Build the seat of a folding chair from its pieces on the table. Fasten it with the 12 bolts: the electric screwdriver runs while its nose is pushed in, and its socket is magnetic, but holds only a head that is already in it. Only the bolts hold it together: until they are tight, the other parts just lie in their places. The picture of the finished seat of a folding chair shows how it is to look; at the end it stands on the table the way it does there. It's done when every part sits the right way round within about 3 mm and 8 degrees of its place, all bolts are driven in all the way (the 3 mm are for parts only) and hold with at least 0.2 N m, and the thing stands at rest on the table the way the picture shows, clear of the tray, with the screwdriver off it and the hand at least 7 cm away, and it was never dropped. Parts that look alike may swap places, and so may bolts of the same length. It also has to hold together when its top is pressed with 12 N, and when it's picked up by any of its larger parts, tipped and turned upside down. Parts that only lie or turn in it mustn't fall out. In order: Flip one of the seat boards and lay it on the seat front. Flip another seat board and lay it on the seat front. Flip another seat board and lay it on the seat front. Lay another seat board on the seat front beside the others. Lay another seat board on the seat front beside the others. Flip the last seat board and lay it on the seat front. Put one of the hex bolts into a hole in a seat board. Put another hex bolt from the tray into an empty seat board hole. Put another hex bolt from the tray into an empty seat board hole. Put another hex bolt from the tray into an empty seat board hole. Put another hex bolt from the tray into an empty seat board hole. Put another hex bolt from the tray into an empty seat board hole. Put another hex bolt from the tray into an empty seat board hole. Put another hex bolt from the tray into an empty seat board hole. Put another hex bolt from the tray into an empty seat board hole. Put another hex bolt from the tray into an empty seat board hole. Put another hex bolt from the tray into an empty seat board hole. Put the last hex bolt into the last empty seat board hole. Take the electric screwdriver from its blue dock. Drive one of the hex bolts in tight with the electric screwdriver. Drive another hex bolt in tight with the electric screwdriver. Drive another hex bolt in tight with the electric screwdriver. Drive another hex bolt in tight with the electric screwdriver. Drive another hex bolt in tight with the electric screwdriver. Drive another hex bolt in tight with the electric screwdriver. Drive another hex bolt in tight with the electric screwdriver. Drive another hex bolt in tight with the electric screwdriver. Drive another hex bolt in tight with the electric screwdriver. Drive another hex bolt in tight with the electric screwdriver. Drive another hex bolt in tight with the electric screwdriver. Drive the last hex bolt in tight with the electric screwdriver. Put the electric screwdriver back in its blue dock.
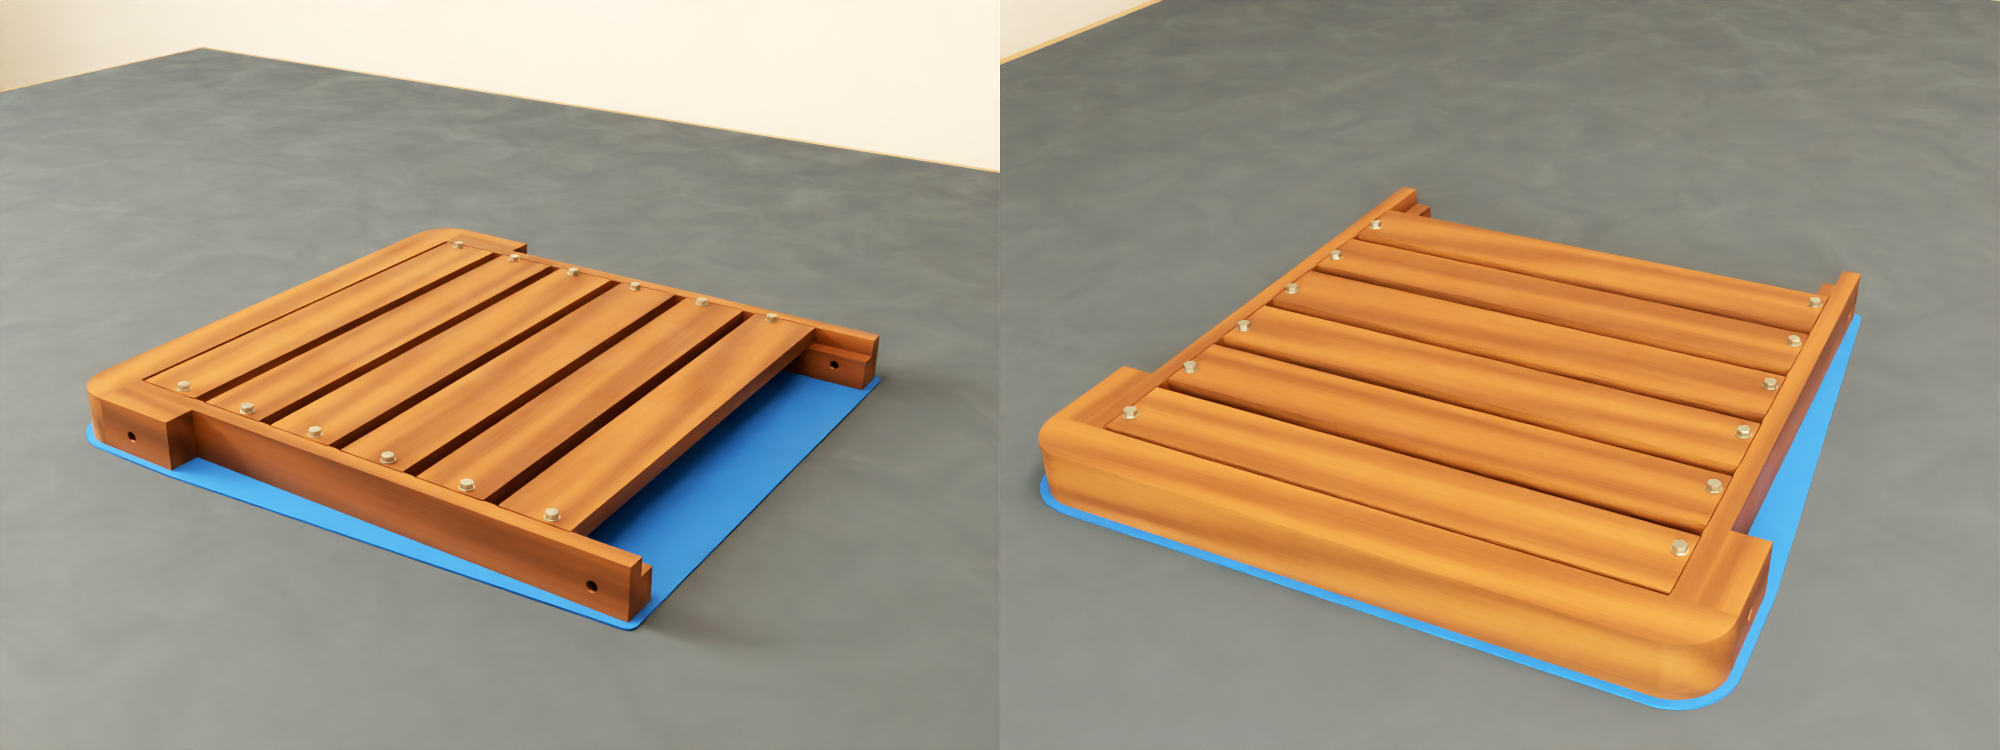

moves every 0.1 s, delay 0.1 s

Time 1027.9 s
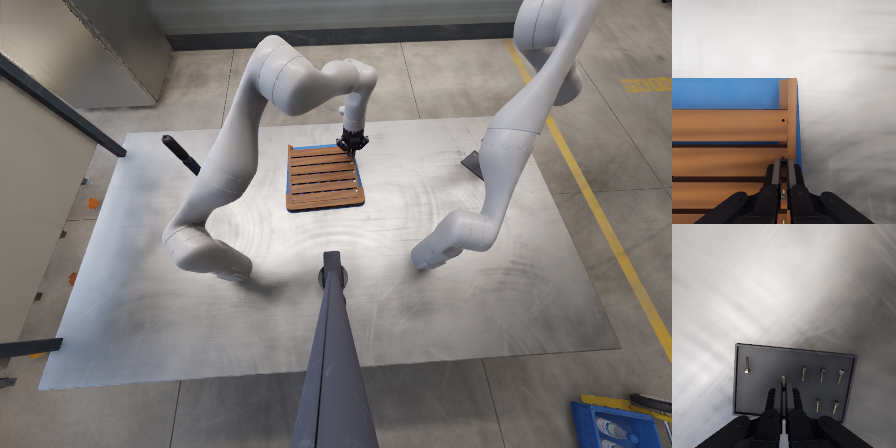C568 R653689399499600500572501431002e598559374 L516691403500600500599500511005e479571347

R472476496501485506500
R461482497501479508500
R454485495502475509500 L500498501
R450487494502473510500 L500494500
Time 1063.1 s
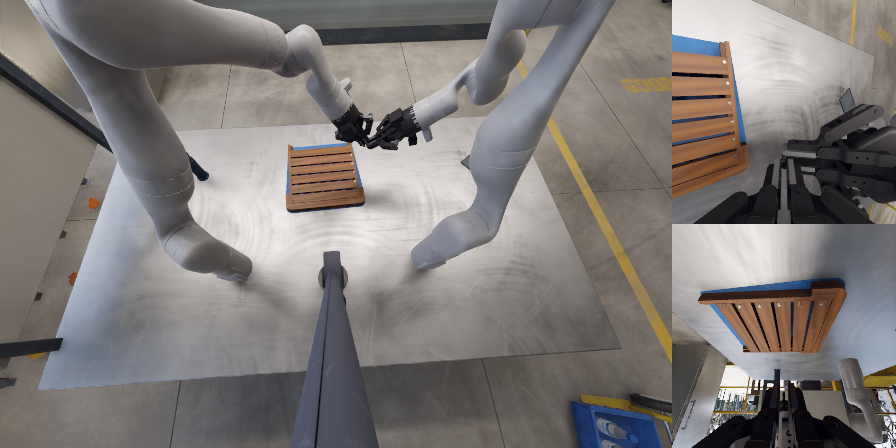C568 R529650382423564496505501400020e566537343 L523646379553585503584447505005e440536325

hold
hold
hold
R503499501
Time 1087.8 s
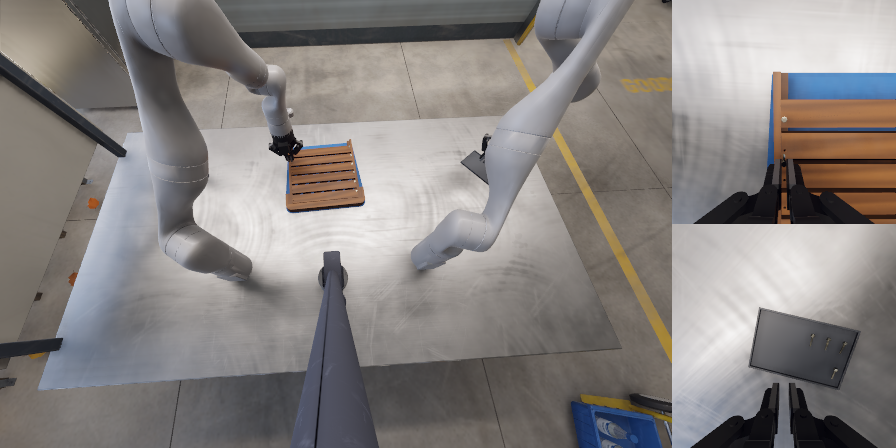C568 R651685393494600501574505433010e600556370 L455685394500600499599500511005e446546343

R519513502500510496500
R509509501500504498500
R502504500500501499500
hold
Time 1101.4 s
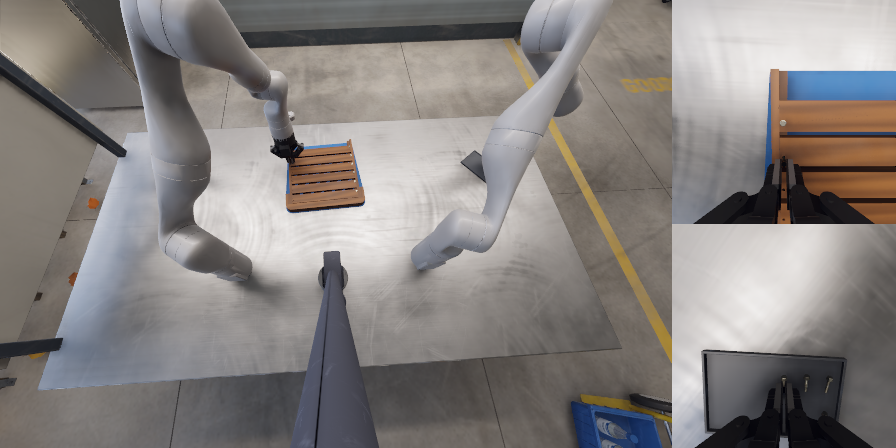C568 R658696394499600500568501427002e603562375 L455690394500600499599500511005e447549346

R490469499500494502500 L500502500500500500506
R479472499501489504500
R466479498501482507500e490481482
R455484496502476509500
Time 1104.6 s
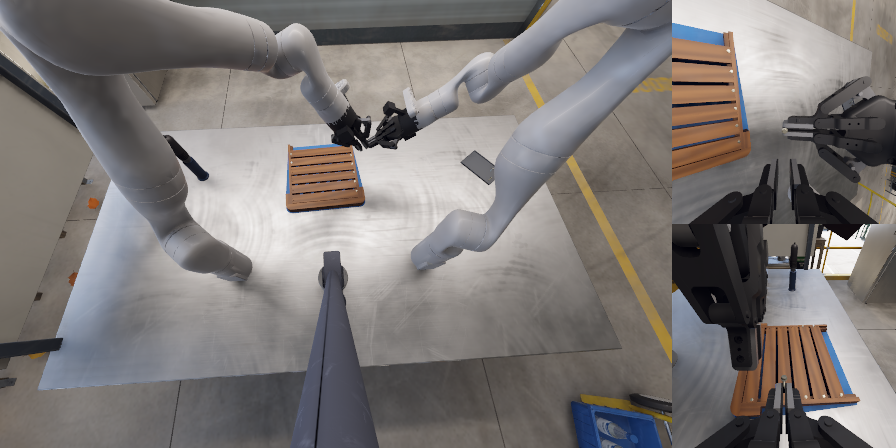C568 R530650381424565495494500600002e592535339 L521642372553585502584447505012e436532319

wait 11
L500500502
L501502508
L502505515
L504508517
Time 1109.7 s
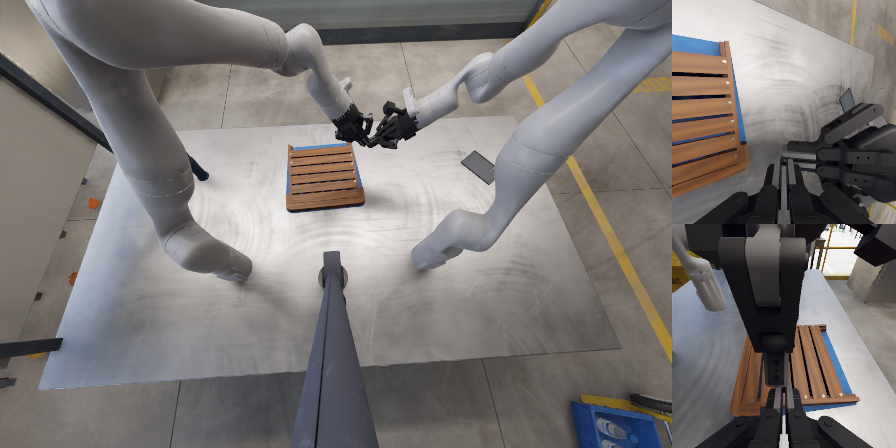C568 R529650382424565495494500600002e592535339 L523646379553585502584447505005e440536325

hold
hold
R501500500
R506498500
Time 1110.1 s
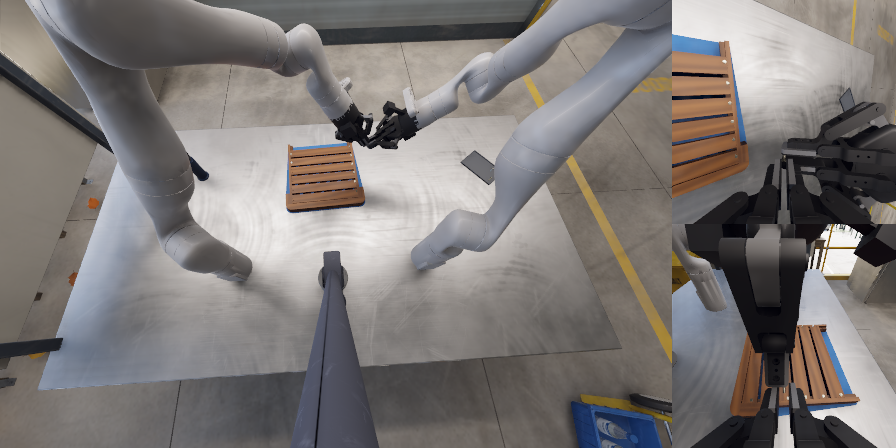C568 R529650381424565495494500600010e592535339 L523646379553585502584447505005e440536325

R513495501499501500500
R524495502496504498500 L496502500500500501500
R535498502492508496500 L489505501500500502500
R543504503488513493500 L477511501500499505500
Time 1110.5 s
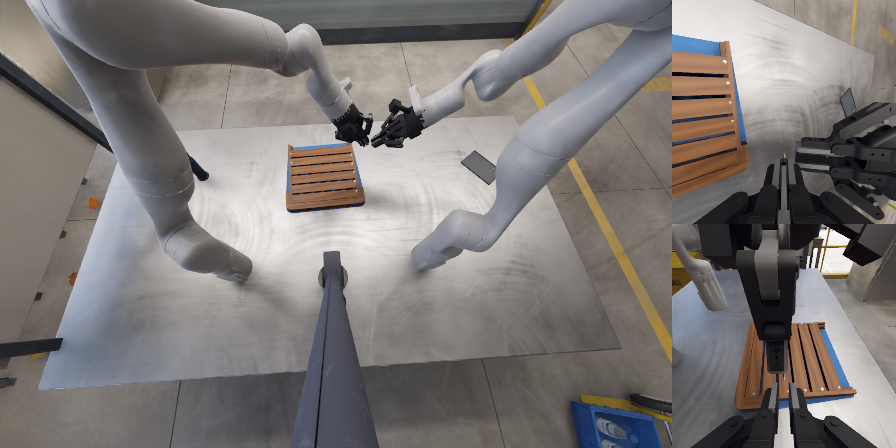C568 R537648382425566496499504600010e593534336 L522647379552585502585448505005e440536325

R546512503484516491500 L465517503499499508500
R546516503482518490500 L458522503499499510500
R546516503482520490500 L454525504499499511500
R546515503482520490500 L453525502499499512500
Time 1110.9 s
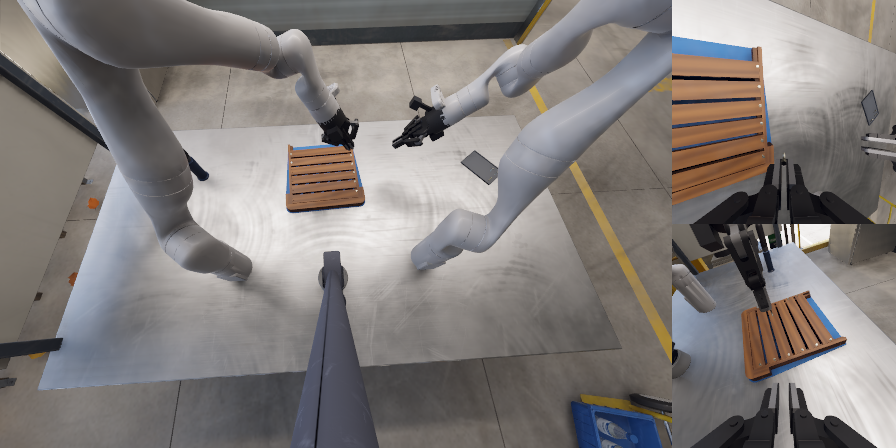C568 R554652383432573497521523595010e594534336 L509653380544590502590456507005e439535325

R546516502483521489500 L452524503499499512500
R546517501484522489500 L453523503499499512500
R545517501486522490500 L454525502498499513500
R547517503486522490500 L454526501499499513500
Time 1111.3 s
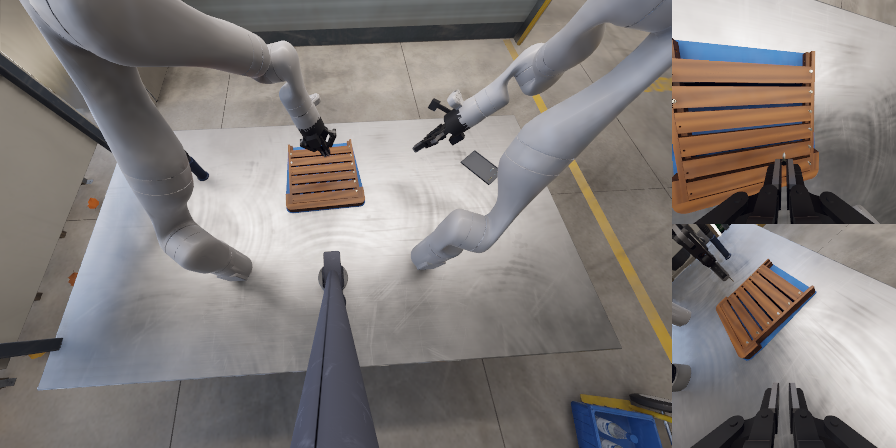C568 R573658384443582498552539576010e595535339 L489663382529596501595471508005e439536327

R547517504486523489500e499506514 L454526501499499512500
R548517504487523489500 L454526502499499512500
R548516504488524489500 L455526502499499512500
R548516504489524490500 L462525501500500510500
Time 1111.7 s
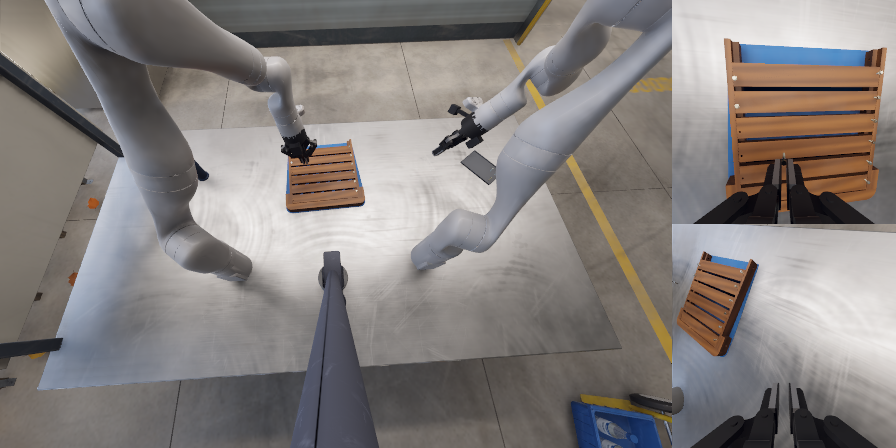C568 R596666385456590498582541540010e597538346 L467675382509600499599491510005e443539332

R547516504491525490500 L472524500500500507500
R548517503492525489500 L483519500500500504500
R547515503492525490500e500511518 L493513500
R548515504493525490500 L499507500501500501500
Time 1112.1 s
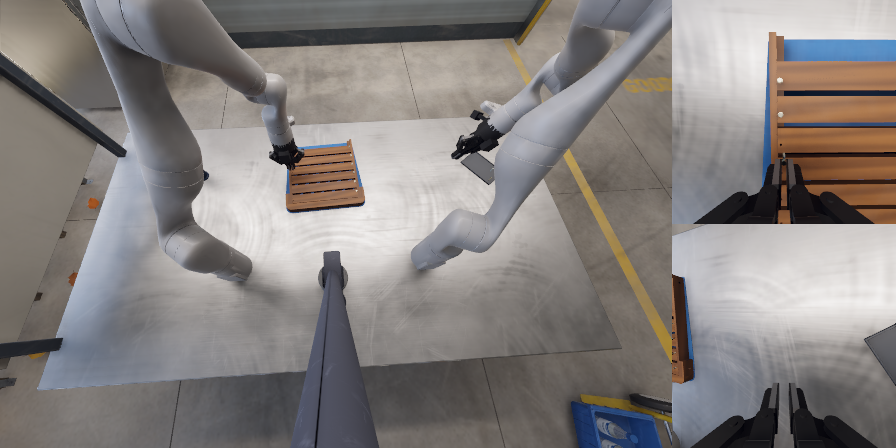C568 R617673387468595499595532502010e598543353 L456685382501600499599499510005e445543337

R548515504493526490500
R547515504495526490500
R546515503496526490500
R547515502497526490500
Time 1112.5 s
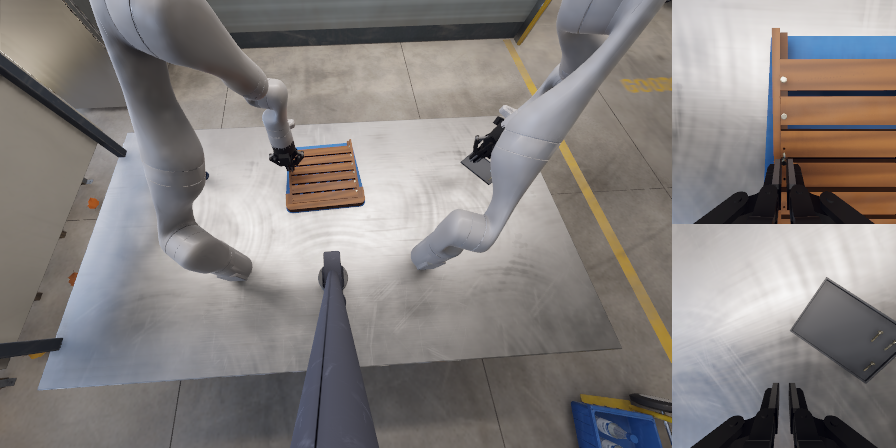C568 R637679389482598500591517463010e601549361 L456686382500600500599500510005e446543337

R546516501498526490500
R543516501498525491500e503519521
R538517502498522492500
R526515502499515494500
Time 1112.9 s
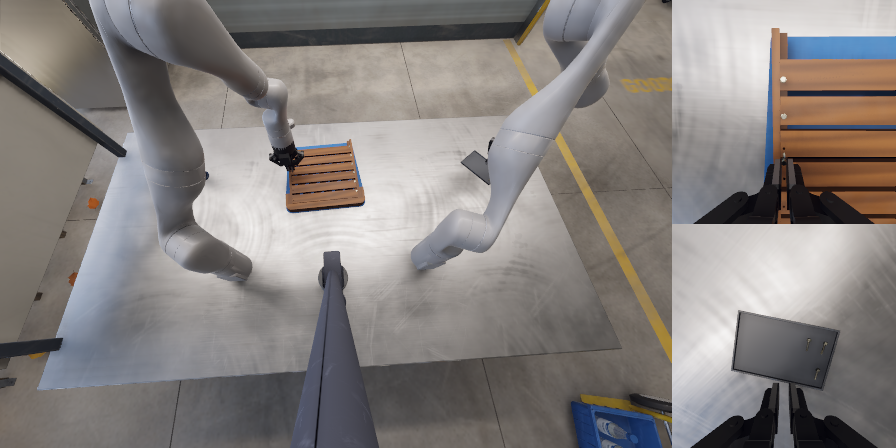C568 R656686389495600501572504431010e603557370 L456686382500600500599500510005e446543337

R514512500499508496500
R505507500
hold
hold
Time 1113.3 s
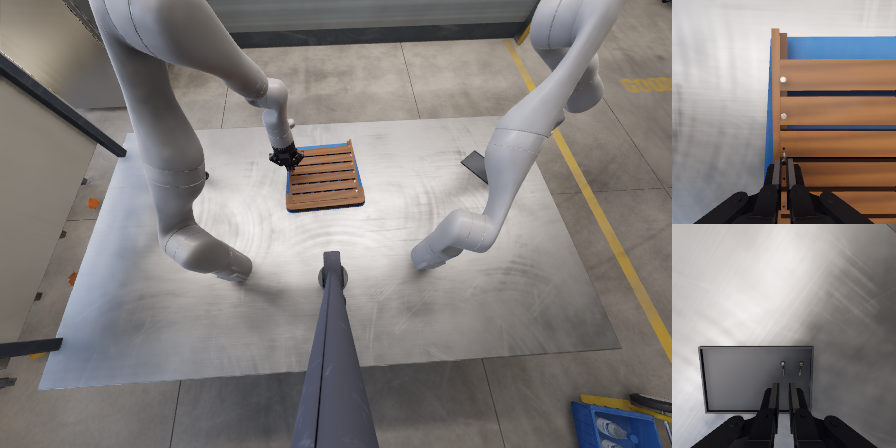C568 R661691389499600500564500423010e604560373 L456686382500600500599500510005e446543337

hold
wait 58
R500501500 L500501501
R500504500500499500500 L500503501
R501509501500498500500 L500506501
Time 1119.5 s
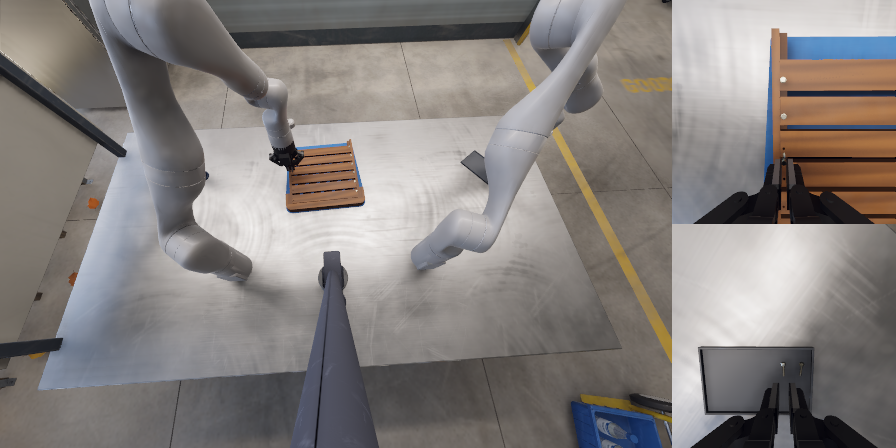C568 R662691390499600500564500423010e604560373 L456686382500600500599500510005e446543337

R501513501500497500500 L500507500
R501514500501497500500 L499506500
R501512500501498500500 L499504500e504503502
R501508500500499500500 L500503501
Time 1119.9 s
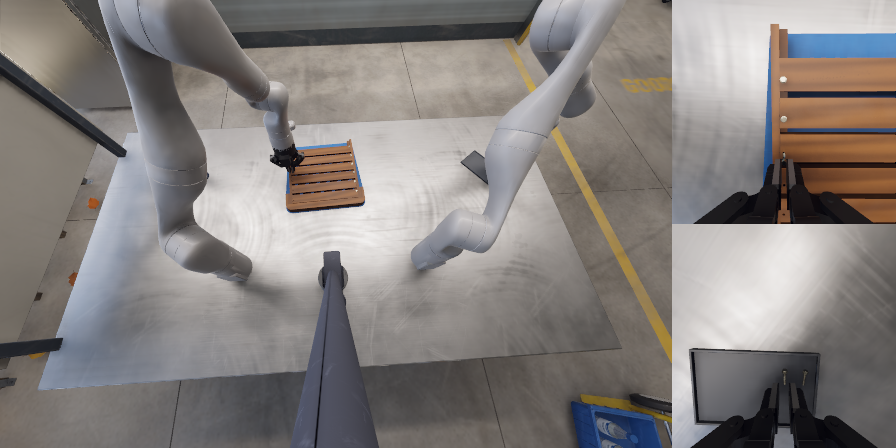C568 R662695390499600500567501426010e606562374 L456688383500600499599500511005e447544339

R500505501 L500502500
R501503500
hold
hold
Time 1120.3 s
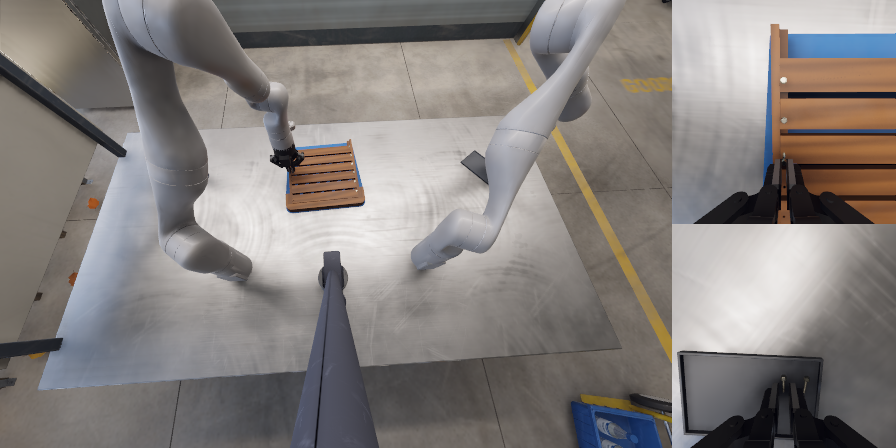C568 R662698390499600500568501427010e608564375 L456689383500600500599500510005e448544339

R500500500500500500490
hold
hold
hold
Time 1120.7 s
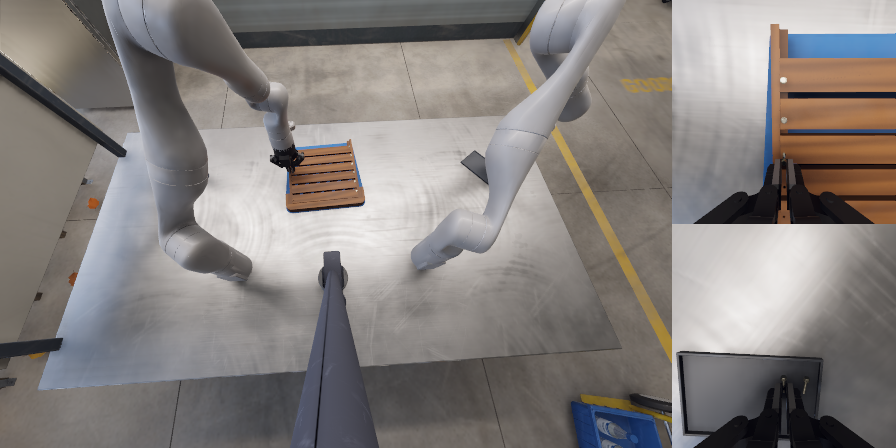C568 R662698390499600500568501427002e608564375 L456689383500600500599500510005e448544339

hold
hold
hold
hold
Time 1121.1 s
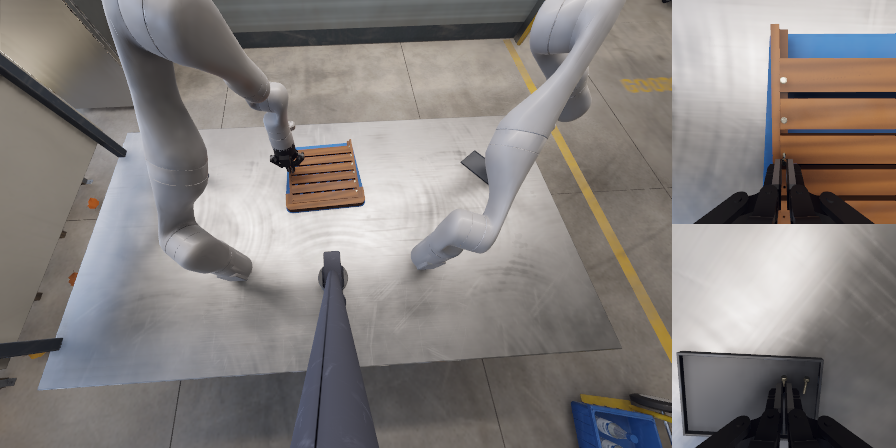C568 R662698390499600500568501427002e608564375 L456689383500600500599500510005e448544339

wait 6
L500501500
L500501499
hold
L501501498
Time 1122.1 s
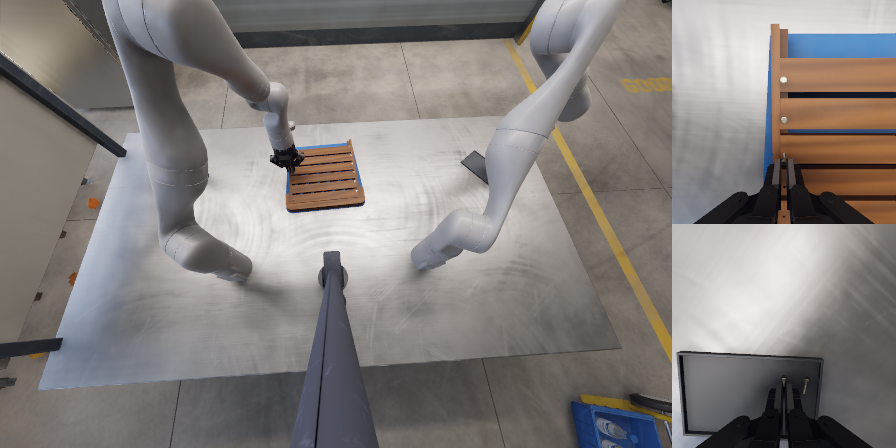C568 R662698390499600500568501427002e608564375 L456689382500600500599500510005e448544339

hold
L501500500
L500501500
hold
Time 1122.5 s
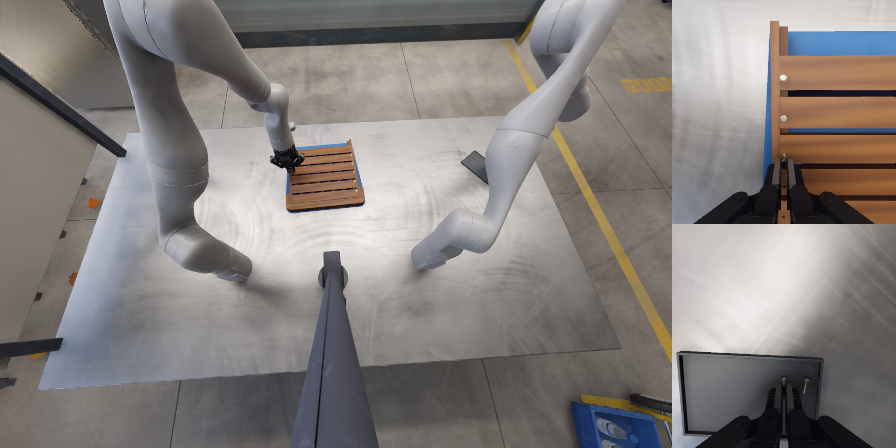C568 R662698390499600500568501427002e608564375 L456689382500600500599500510005e448545339

L500501500
hold
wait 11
R500497500
R500491500 L500502500
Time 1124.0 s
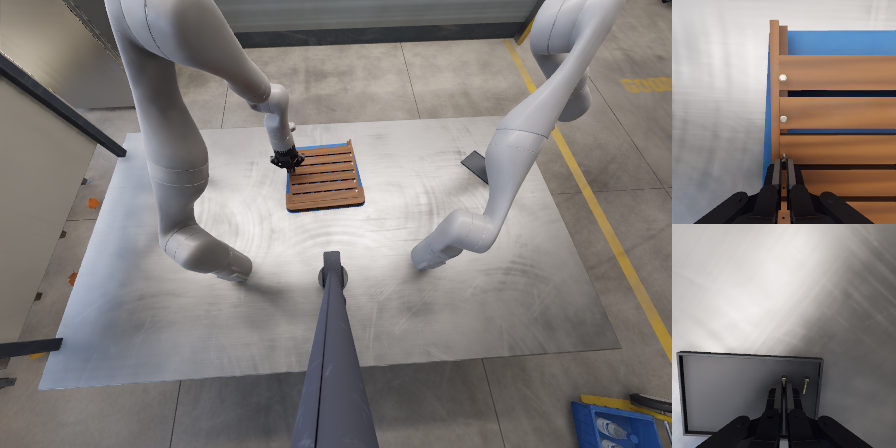C568 R662698390499600500568501426002e608564375 L456689382500600500599500510005e448545339

R500481501 L500503500
R498472501500499500500 L500503500500500500514
R490470500500494502500 L500502500500500500506
R479475498501488504500
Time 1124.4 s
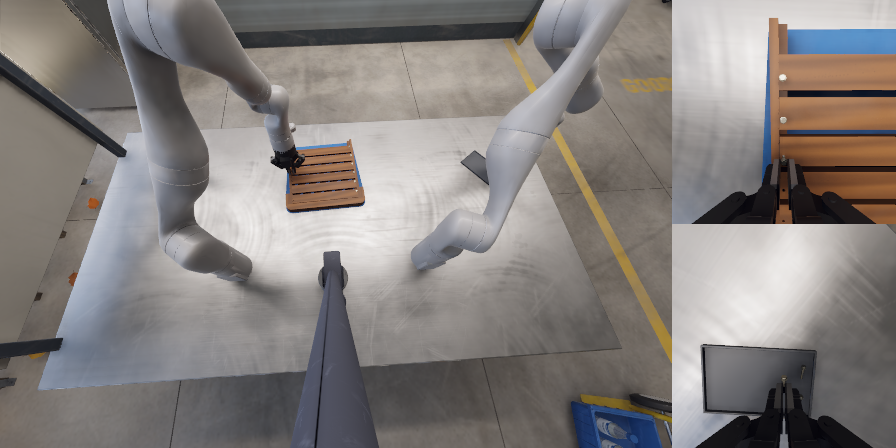C568 R660687390498600501570502429002e604557370 L456690382500600500599500511021e448545340

R466481497501482507500e490481482
R453483496502477508500
R446485496502474510500 L500497500
R447486497502473510500 L500492499
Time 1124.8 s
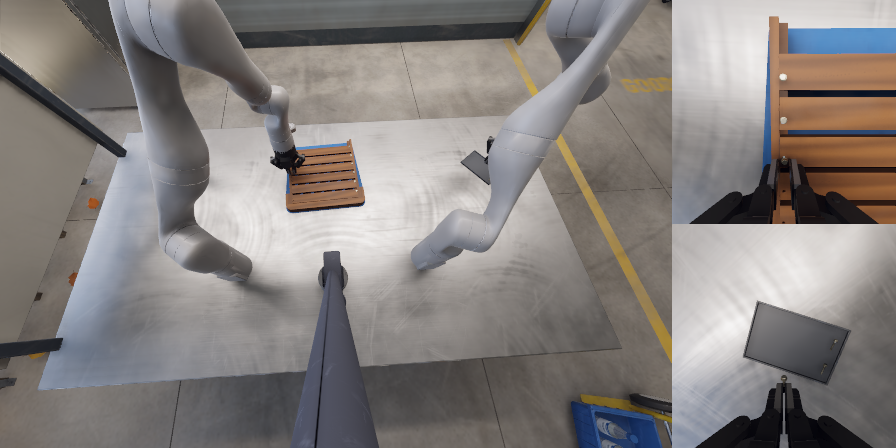C568 R642680388487599501588512455002e599548361 L456690382500600499599500511012e448545340

R449487497503473510500 L506484499500500498500
R448487496505473510500 L514477499500500496500
R449486496506473510500e495487481 L525472498500500494500
R449486497507474511500 L535470495500501492500
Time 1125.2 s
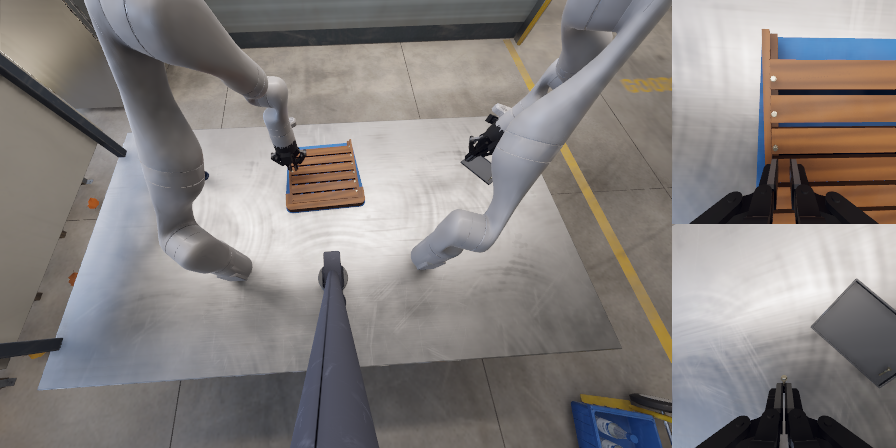C568 R620674387474596500596526494002e597542352 L462681382505600500599495511012e445541334

R448487497508474511500 L542470494501501490500
R448487497509474511500 L545470493501501488500
R447487497509475511500 L546470492500501488500
R448486497510475511500 L545469492501501488500
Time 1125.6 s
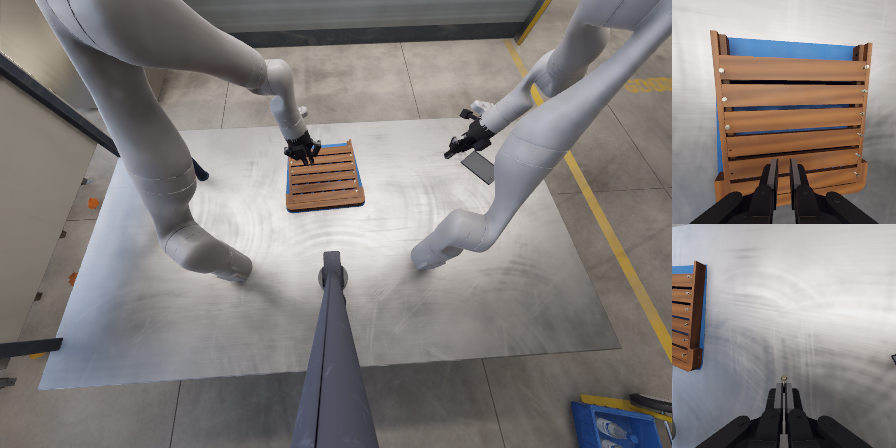C568 R598668385460591498586539535002e596538345 L481668379521598501597479509012e440536327

R448485497512476511500e495493488 L545470492501501488500
R448484496513477511500 L545470493501501488500
R447485495514477511500 L545469494501501488500
R448486496514477511500 L545468493501501488500
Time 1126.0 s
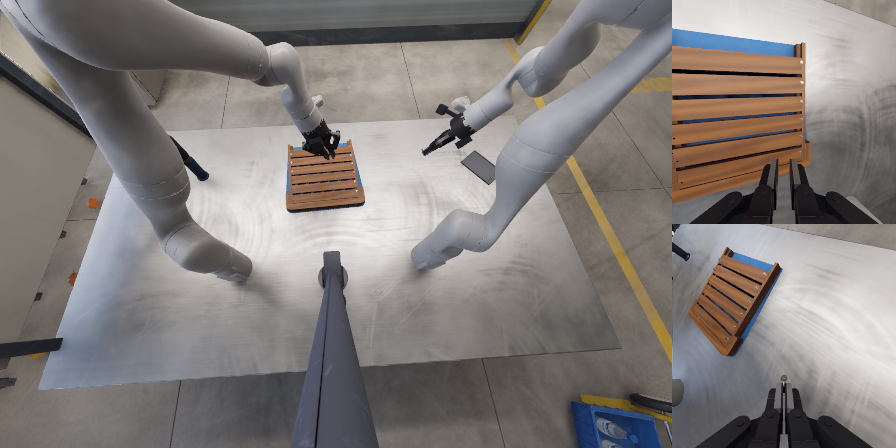C568 R575662384447585498561540569002e594535340 L500655376537593502593463507012e437533321

R449487497515477511500 L543470493500501489500
R449487497516478511500 L541471493501501489500
R449487498517479511500 L533478494501501491500
R450486499518480511500 L524483496500501493500
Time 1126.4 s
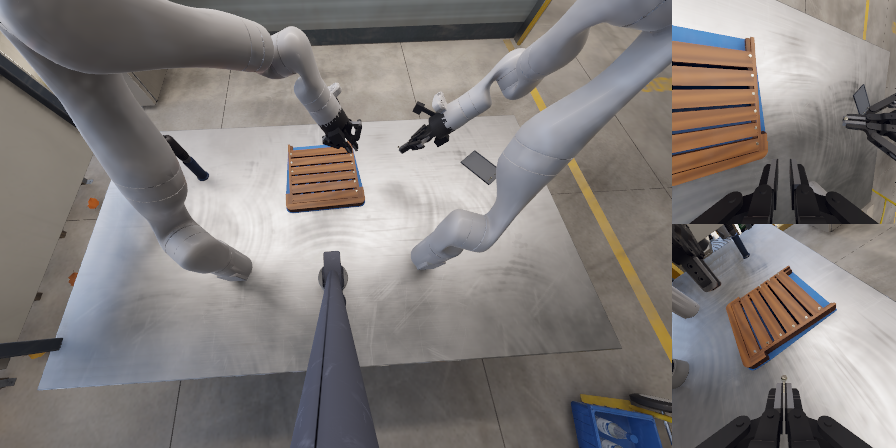C568 R553656382435576497528527592002e593534337 L517644372550586503586450505012e436532318

R451486498518481511500 L512491499500500496500
R452486496517482511500
R460488496514485509500 L500500500500500499500
R472492497510490507500
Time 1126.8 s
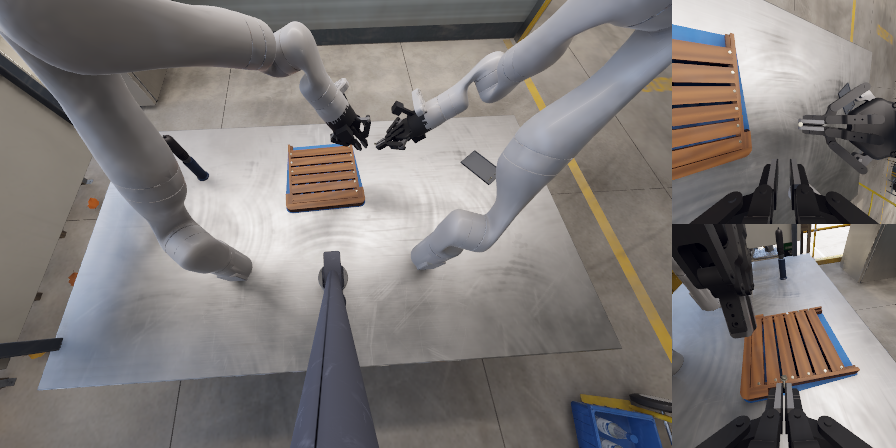C568 R535651381427568496502508600002e593534337 L520641372553585503585447505012e435532318

R485496500506495505500
R494499501502498502500
hold
hold
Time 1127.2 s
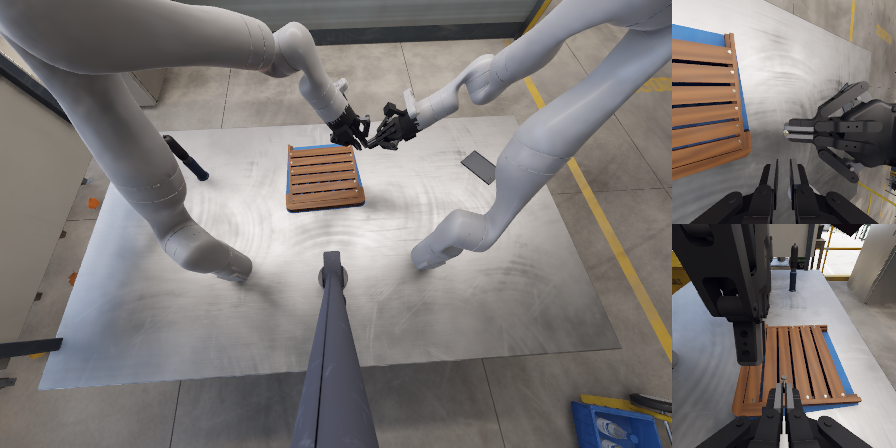C568 R530650380424565495494500600002e593534339 L520641372554584502584446505012e435532319

hold
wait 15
L501501502
L503503507
L505506512
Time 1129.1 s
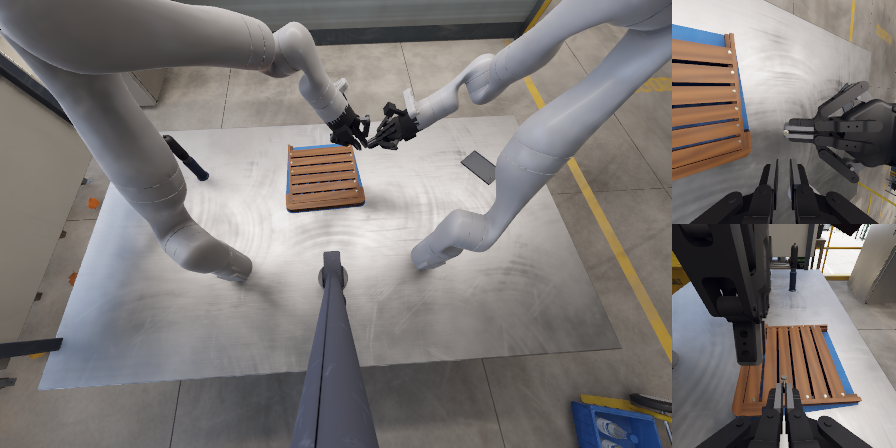C568 R530650381424565495494500600002e593534339 L520641372554584503584446505012e435532319

L506509515
L507510513
L506508508
L504505502
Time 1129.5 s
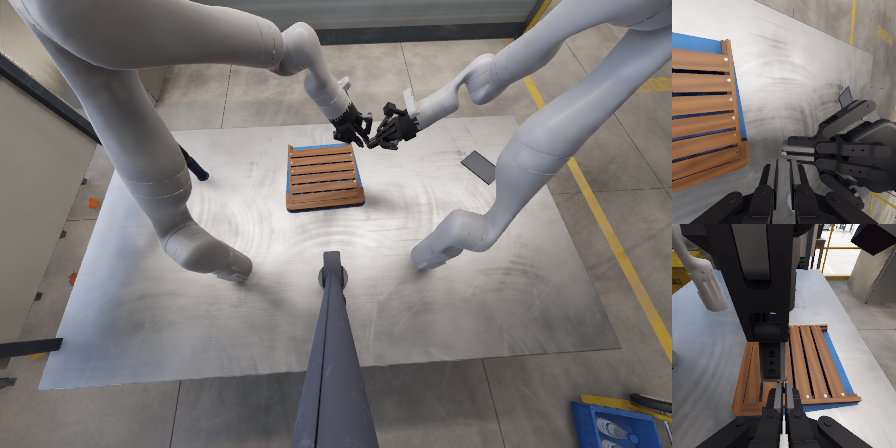C568 R530650381424565495494500600002e593534339 L523645378553584502584447505012e439535324

hold
L500501500
L500501500500500500497
hold
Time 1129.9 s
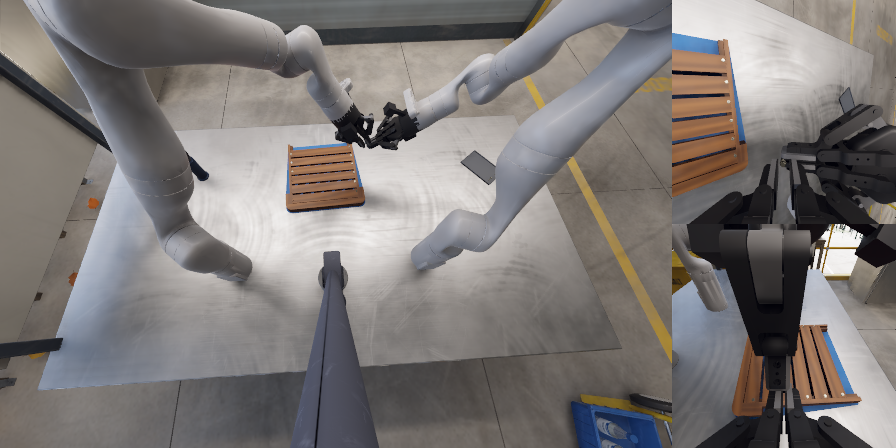C568 R530650381424565495494500600002e593534339 L523646379554584502584446505012e440536326

hold
hold
L500500500500500500492
hold
